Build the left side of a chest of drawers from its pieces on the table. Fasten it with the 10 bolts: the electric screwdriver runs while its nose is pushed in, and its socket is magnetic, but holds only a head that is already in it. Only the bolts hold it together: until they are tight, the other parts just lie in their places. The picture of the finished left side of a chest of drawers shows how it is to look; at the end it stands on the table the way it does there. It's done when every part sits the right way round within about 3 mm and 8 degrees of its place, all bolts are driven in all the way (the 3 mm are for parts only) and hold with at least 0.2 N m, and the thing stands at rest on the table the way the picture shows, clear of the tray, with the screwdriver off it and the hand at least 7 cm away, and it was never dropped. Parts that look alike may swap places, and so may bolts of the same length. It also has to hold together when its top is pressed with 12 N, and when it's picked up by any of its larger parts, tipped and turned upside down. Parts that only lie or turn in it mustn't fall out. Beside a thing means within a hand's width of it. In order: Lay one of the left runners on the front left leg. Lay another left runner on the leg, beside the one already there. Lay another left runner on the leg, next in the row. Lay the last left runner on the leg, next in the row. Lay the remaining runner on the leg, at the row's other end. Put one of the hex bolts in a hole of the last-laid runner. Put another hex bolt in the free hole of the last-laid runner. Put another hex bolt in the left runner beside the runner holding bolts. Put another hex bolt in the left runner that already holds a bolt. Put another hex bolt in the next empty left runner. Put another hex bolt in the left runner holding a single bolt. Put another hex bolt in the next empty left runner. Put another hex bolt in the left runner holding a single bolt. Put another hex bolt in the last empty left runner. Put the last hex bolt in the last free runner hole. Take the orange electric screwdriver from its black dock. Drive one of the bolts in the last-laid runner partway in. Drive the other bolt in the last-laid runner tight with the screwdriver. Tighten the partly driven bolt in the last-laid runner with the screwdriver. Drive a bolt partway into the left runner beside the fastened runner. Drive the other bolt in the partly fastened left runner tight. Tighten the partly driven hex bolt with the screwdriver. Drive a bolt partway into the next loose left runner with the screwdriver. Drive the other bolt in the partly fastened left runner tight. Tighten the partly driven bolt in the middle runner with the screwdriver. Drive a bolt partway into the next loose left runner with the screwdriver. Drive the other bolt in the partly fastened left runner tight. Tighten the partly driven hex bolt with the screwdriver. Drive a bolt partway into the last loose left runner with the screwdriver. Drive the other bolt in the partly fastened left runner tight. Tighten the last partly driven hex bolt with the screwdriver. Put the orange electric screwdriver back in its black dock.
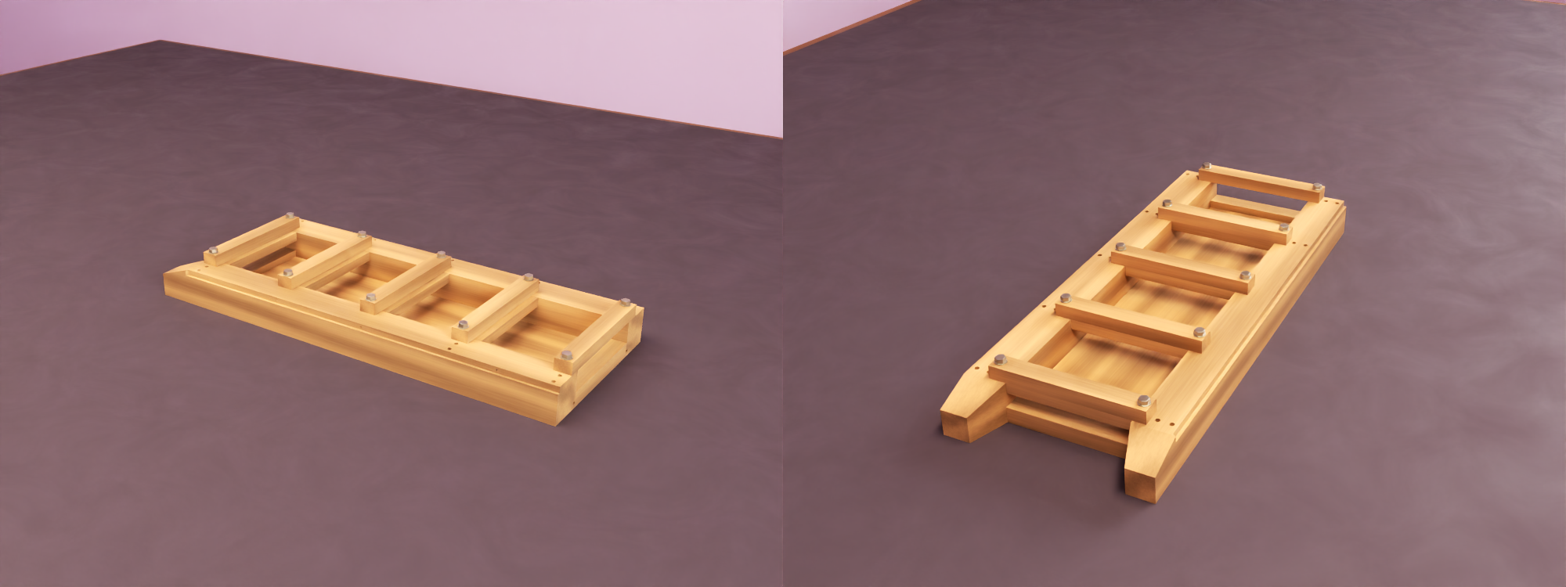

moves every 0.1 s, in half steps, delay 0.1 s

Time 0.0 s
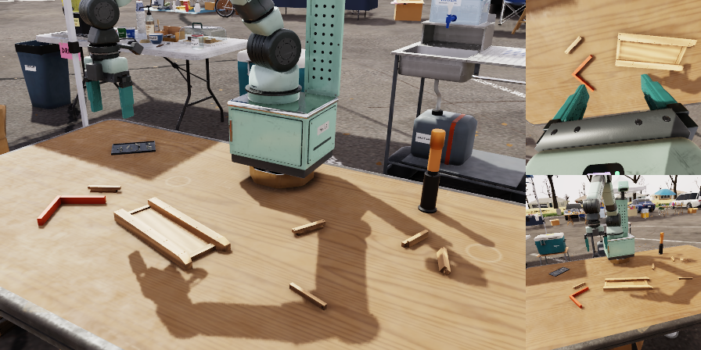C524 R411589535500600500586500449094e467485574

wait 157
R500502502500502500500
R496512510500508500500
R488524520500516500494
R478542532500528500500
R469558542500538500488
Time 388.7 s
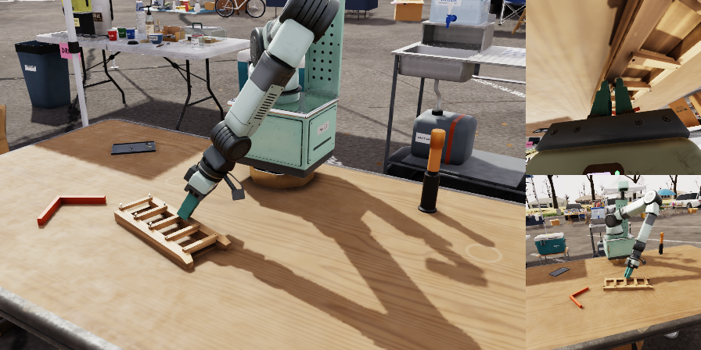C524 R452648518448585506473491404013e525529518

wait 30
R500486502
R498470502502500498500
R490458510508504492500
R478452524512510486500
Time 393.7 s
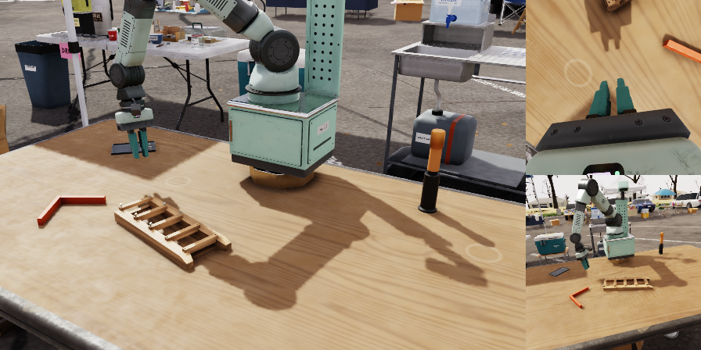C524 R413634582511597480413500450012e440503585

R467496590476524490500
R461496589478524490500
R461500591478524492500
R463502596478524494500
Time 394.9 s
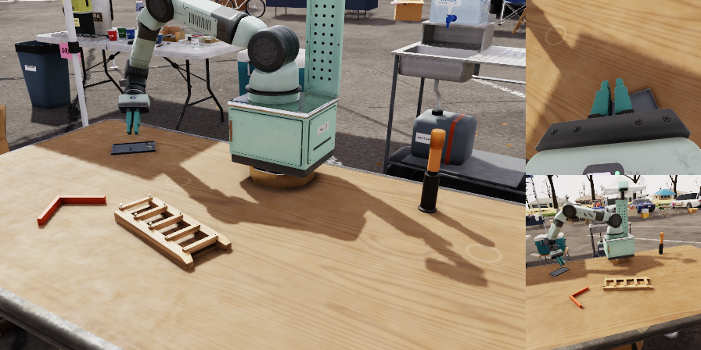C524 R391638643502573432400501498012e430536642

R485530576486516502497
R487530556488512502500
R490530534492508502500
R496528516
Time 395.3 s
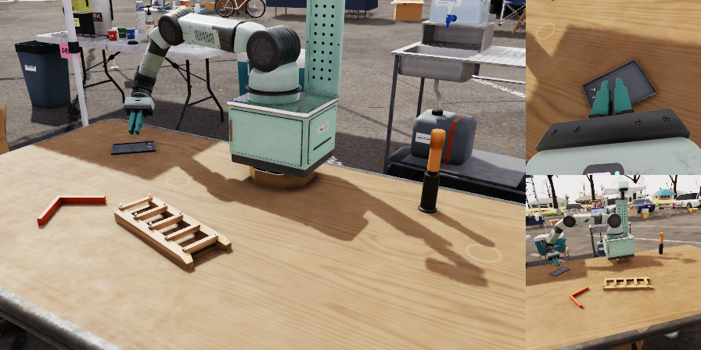C524 R387644659493565424400500509012e435555656

R498520506
R498508502
hold
hold
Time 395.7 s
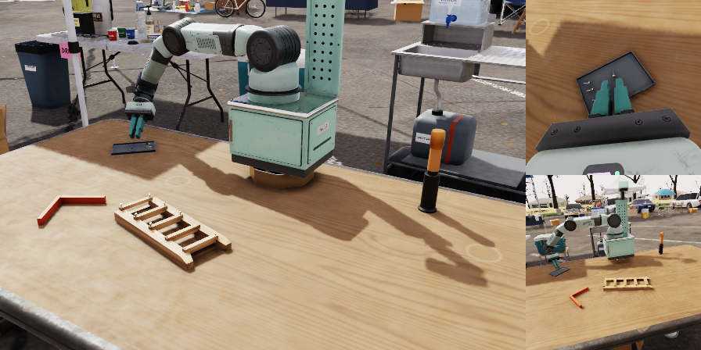C524 R387648662492564423401500511012e436562658

hold
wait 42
R500500492
R498502478
R496504468
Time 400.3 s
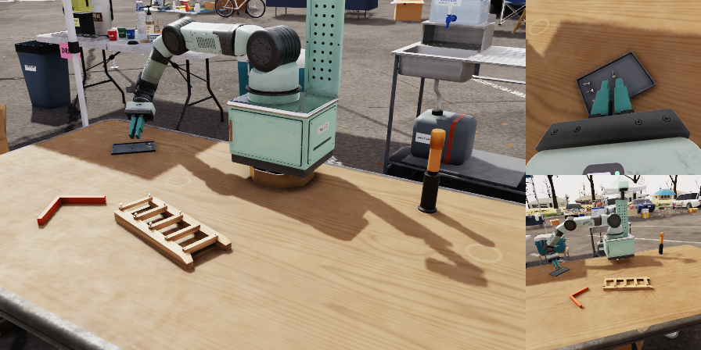C524 R387648661492564424401500511012e436561658

R495504462
R494506464
R496510466
R498514478
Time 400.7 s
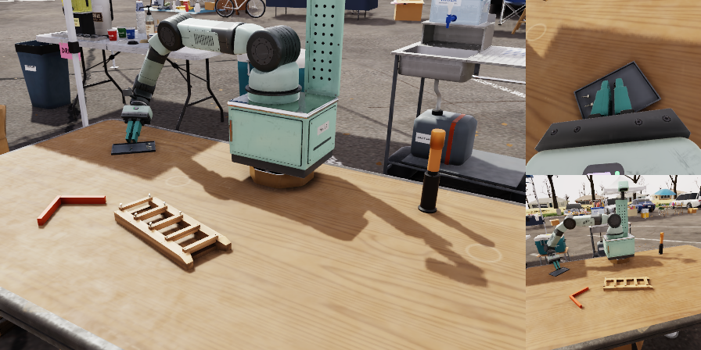C524 R386649653492564424401500511012e433557655

R498516490
R500512498
hold
hold
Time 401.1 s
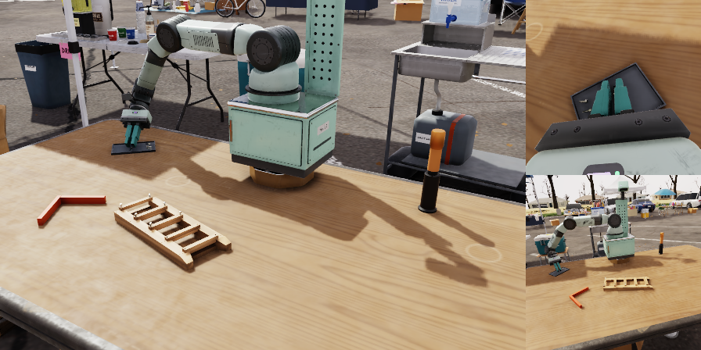C524 R385652651492564424401500511012e432558653

R500500500
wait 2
R500502500
R500506500
R500508500
R498508500
R500508500
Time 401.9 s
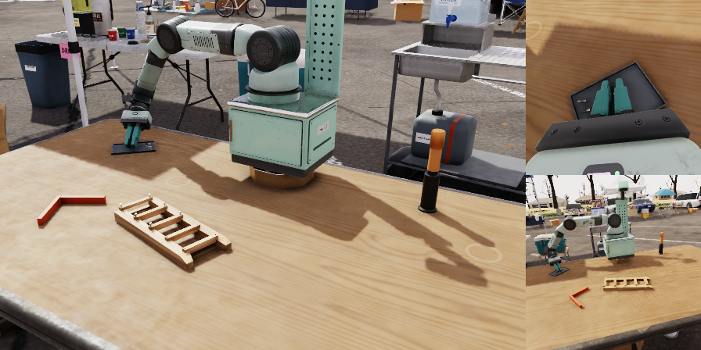C524 R385653651492564424401500511012e432559654

hold
R500500500
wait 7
R500502500500500500489
hold
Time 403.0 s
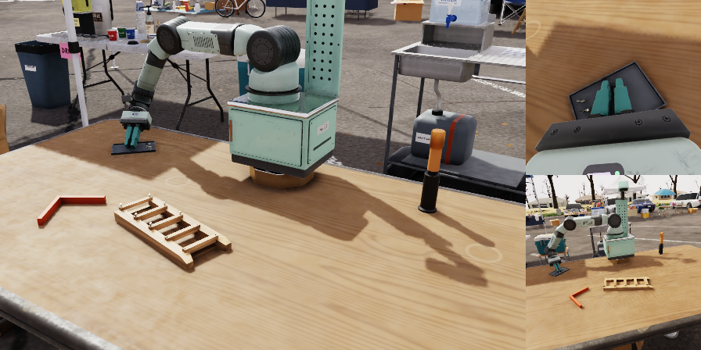C524 R385653651492564424401500511012e432560654

hold
hold
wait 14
R502498500
R502484498
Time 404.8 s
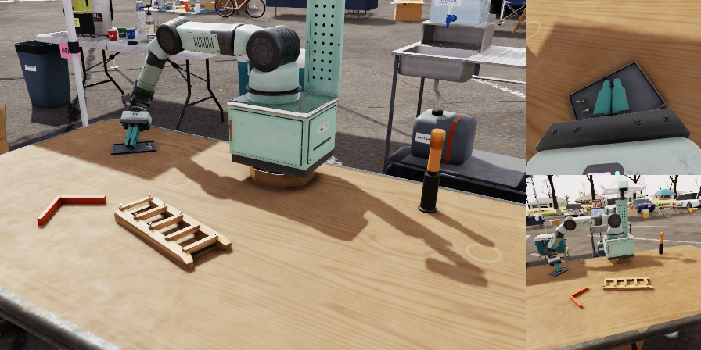C524 R385653651492564423401500511006e432560654

R502466490502498500500
R506452464506496500500e494422478
R515450440512494500500
R519456424516492498500
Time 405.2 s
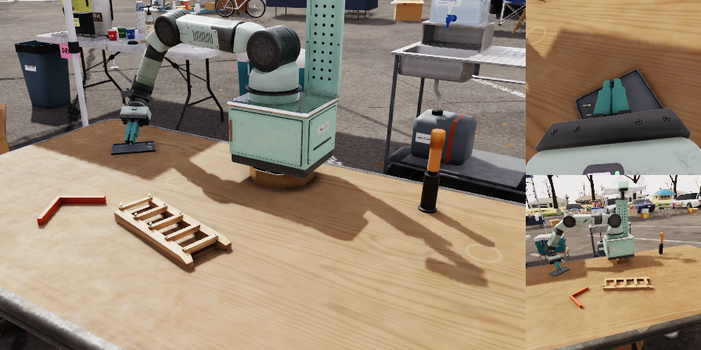C524 R386647647492565425400500510006e432551651

R523466416516490498500
R527472408518490500500
R531474406520490500500
R531478408520490500500
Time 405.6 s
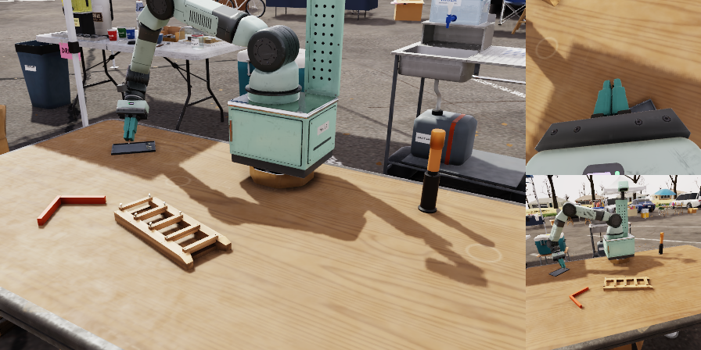C524 R391639629497574433400499504006e430530638

R533484408520488500500
R537488410520488500500
R539490411522490502500
R537492408524490502500
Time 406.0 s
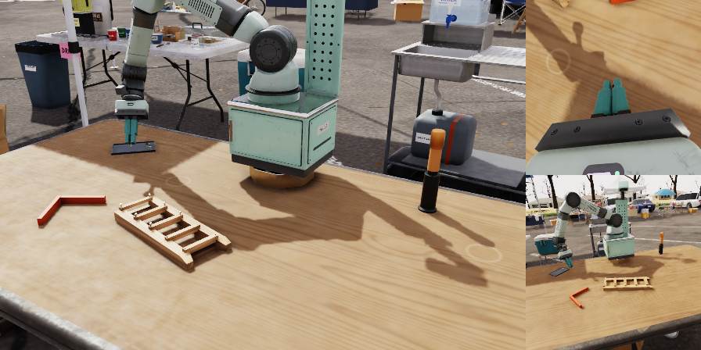C524 R398635609501584445400498495006e432515621

R537494406524488502500
R539498405524488504500
R539500409524488504500
R537498410524488506500
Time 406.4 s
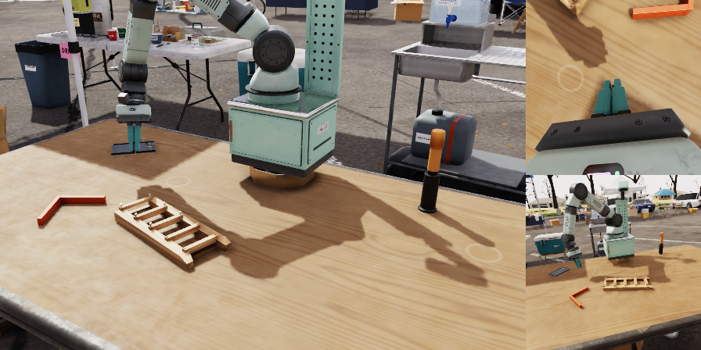C524 R407634589503592462401497487006e436505602

R535498412524488506500
R533500410524488506500
R531502410526488508500
R531504410526488510500
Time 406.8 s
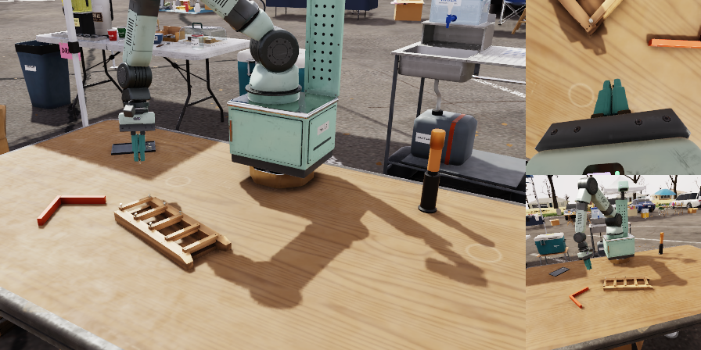C524 R415634570501598479403496477006e443500581

R535502408526488510500
R535502404526488510500
R537502400524488510500
R539498403524488510500
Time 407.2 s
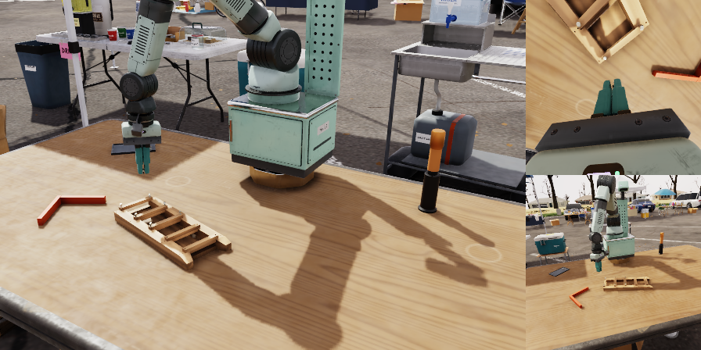C524 R422635550495600498406495468006e460502552

R539496407524488512500
R541496411522488512500
R545498413522490512500
R545500413522490512500
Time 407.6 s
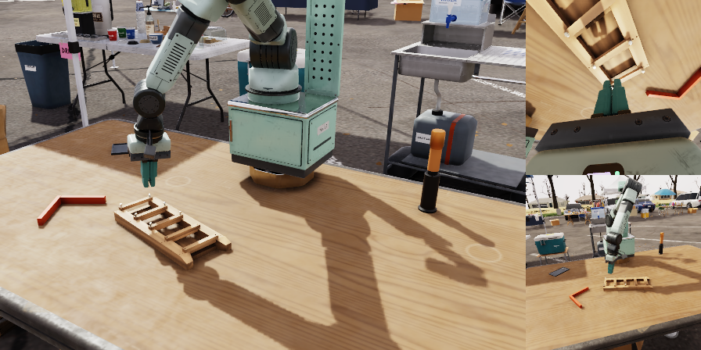C524 R430634530486598515409493458006e488512528

R541502413520490512500
R541502409520490512500
R539502411518492512500
R539508413516492512500
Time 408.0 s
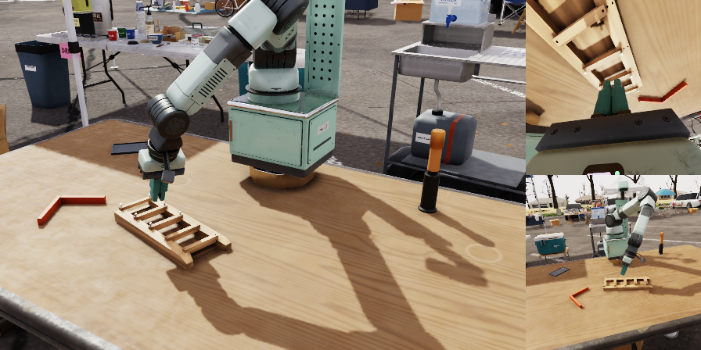C524 R439634511475593528413492451006e512527517

R537516420516492512500
R529524436514492508500
R523532452510494506500
R512534474
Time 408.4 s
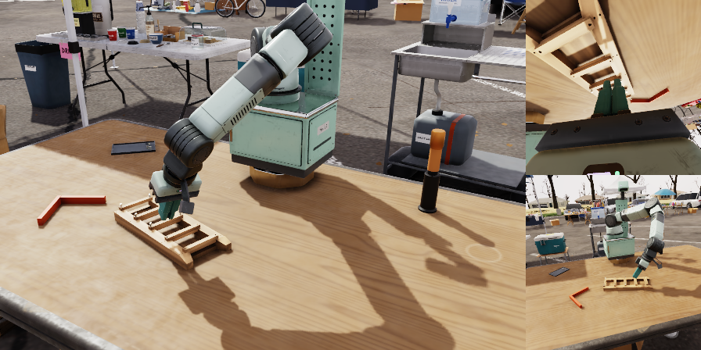C524 R447637494466586538417491445006e522542513

R504528490
R500516496
hold
hold
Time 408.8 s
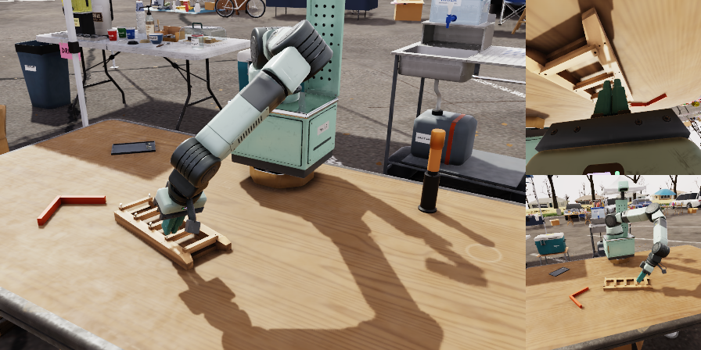C524 R449643490464585539418491444006e522549512

hold
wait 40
R498504500
R496512500
R496516502
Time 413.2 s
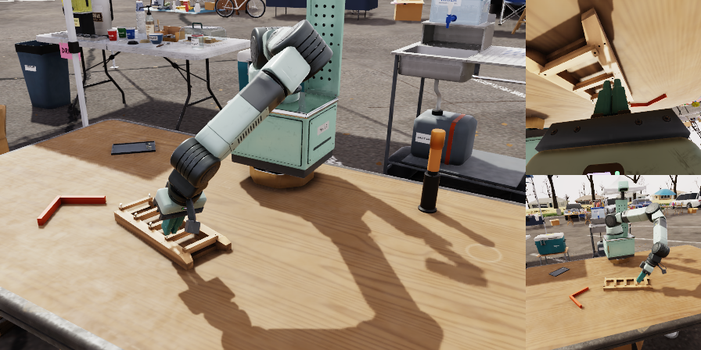C524 R449643490464585539418491444006e522549512

R498512502
R500506500
hold
hold
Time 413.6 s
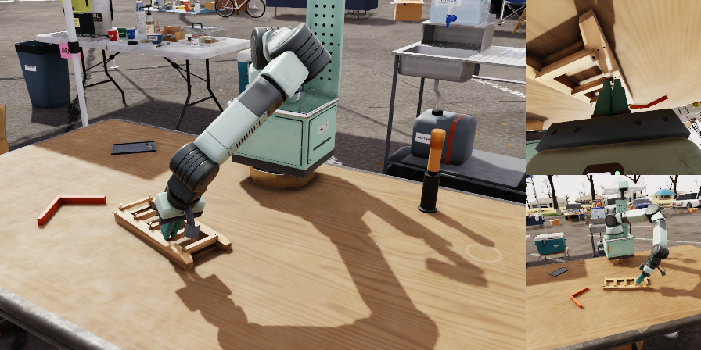C524 R448645490464585539418491444006e521550512

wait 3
R500502500
R500504498
R500504498
R500506500
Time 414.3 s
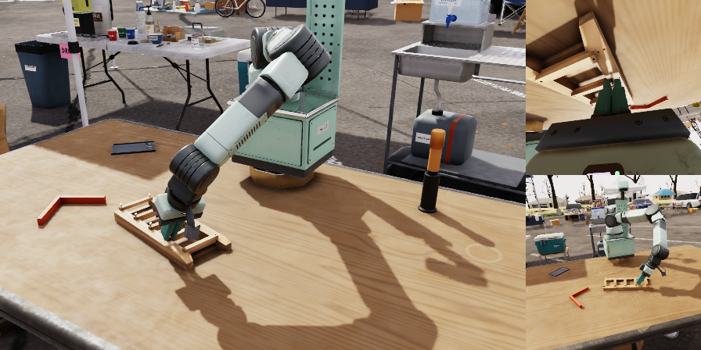C524 R448646490464585539418491444006e521551512

R500508502
R500506500
R500506500
R500506500
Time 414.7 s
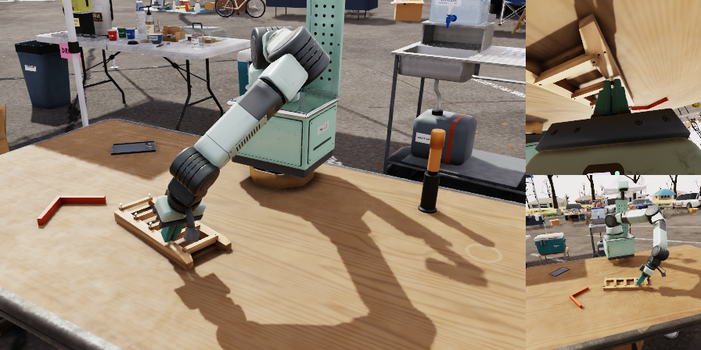C524 R448647490464585539418491444006e521552512

R500504500
R500504500
hold
R500502500
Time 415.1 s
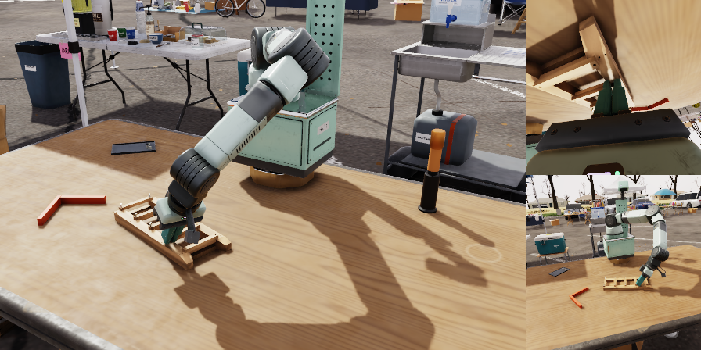C524 R448648490464585539418491444006e520552512

hold
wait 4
Re486486500
R500500500500500502515
R498500500500500500507
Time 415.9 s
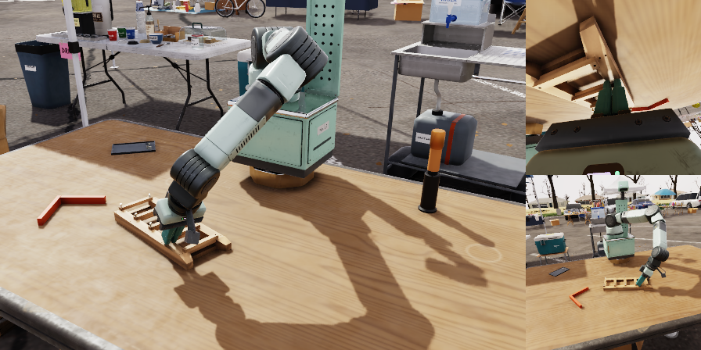C524 R448648490464585539418491444006e519552511

R500500500500500500500
hold
hold
hold
